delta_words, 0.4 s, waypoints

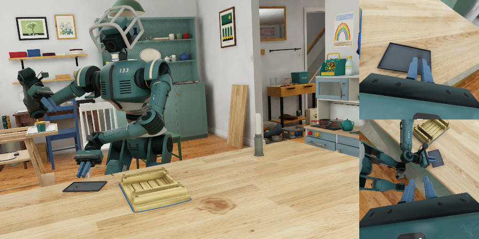R -588 144 1444, 59 77 -26, -23 -15 -96, 24. L -436 404 1260, -15 50 -86, -99 0 17, 10. Base. Camera 447, -1 16 99, 100 8 0

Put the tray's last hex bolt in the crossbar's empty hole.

R right 0 L left 10 down 22 near 42 cw 1 B500500500
